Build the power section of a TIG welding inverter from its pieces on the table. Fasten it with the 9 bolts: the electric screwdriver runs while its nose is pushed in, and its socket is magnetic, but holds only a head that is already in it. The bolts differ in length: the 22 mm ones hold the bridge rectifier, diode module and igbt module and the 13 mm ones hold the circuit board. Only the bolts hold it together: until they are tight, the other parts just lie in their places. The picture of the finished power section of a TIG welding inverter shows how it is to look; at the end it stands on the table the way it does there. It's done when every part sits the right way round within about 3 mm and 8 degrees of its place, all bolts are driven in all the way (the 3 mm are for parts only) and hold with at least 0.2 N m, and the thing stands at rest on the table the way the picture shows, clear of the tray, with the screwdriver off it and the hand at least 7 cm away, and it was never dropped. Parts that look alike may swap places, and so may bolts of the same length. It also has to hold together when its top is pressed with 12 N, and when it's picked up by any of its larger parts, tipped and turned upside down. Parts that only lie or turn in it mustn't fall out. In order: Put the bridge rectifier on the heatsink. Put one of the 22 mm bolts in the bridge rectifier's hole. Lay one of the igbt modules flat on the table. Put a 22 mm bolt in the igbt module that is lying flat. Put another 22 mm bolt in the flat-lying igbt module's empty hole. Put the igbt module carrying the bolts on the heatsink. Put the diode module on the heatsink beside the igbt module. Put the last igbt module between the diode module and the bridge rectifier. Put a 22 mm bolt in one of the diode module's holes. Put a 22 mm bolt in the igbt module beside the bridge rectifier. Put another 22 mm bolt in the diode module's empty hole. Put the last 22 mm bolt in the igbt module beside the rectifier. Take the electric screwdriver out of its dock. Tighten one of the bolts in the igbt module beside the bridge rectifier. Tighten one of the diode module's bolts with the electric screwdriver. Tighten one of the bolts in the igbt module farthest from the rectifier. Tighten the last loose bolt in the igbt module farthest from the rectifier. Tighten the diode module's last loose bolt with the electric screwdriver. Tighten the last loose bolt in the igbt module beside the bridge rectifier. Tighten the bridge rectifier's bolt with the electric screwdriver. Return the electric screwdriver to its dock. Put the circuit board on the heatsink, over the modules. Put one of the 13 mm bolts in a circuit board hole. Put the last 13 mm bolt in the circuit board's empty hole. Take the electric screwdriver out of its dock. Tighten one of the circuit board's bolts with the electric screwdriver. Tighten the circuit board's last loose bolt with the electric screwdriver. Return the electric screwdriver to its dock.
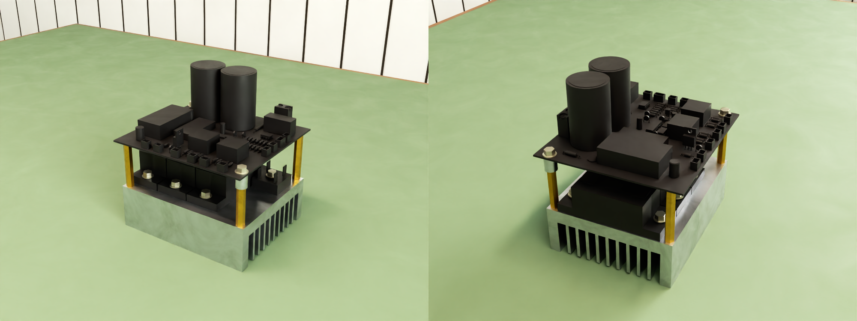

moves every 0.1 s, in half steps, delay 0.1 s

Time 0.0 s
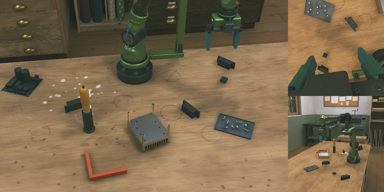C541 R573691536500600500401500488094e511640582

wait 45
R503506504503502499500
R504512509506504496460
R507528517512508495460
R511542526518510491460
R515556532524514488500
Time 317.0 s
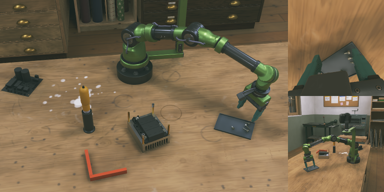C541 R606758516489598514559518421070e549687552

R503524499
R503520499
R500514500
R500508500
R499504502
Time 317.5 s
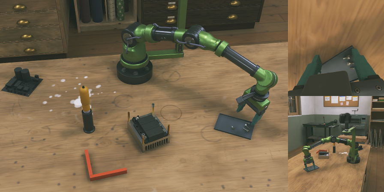C541 R606764516489598514559518421070e550689551

R498502504
R495500506
R492500507
R492500507
R494500508
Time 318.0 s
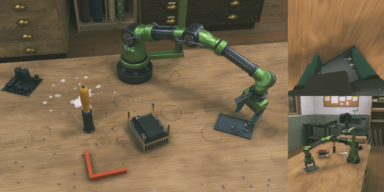C541 R604764518489598514559518421070e549686552

R495500509
R495498509
R497492505
R499484502
R500468500
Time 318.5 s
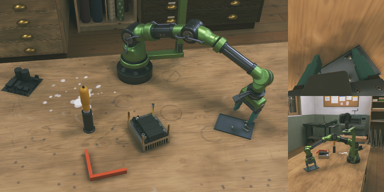C541 R603764519489598514559518421070e548684552

R502458496
R504460497
R504470497
R503482499
hold
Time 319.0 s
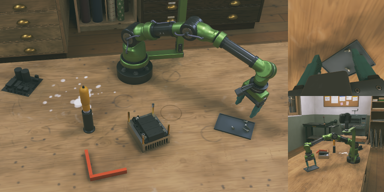C541 R604754519489598514559518421070e547681553

hold
hold
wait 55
R498500499499496497500
R499502497497492496460
R498500495494486495460
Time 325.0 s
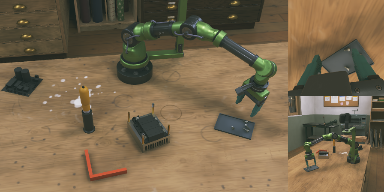C541 R604754519490599514561517422070e547681553

R499502493491480491460
R500500491488474489500
R501500489488472489460
R501500489488470489470
R499502488485470490500
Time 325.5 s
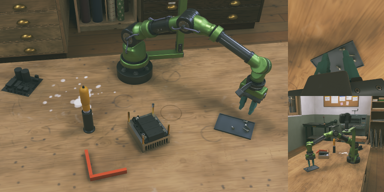C541 R604754516497600503577504436024e543674554

R501502489484470492500
R503500490484470492500
R502500487484470492500
R500500487483470494500
R499500488483470494500
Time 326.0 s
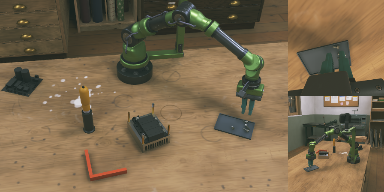C541 R604755513506599488592490462016e539668556

R500500491482470495500
R500498491481472497500
R500500491481472497500
R501500489481472497500
R501500489480472499500
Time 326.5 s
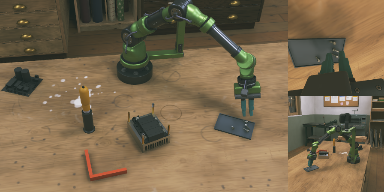C541 R604755511515595474598482491016e535663558

R498498490480472499500
R500500491479472501500
R501498489479474501500
R500498491478474500500
R499498488477474502500
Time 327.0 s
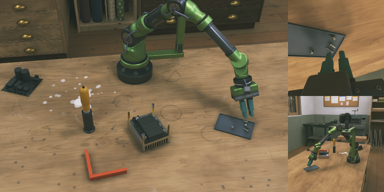C541 R604754508524589462596482520016e534660561

R501498489476472503500
R499498488475474505500
R500498491475476505500
R500502491478478504500
R499508493482482504500
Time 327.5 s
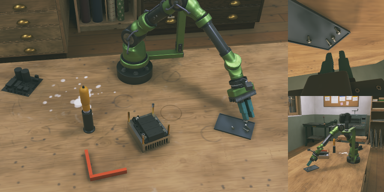C541 R604754505532580449589494546016e536658567

R500518496485486503500
R499520497490490502500
R501518498
R501514498
R502508501e504506500
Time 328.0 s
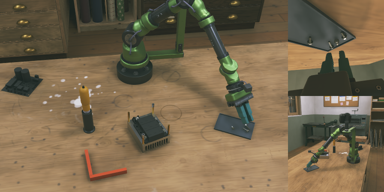C541 R604758504536576445584500555016e543661575

hold
R498500499
R498500499499500502500
R500500500
hold
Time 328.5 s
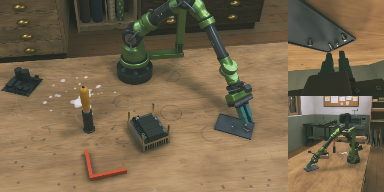C541 R604759504535576445584501555016e544661575

hold
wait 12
R503504504
R507510508e505506498
R508516506e506508496
R504520502501502498500e508512497
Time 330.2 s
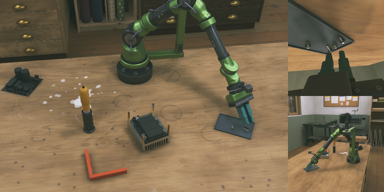C541 R605760505535576445584501555016e545662575

R500518500
R498512499e507508499
R501506498500508500500
R503502499498520499500e496504482
R504500502500526500500
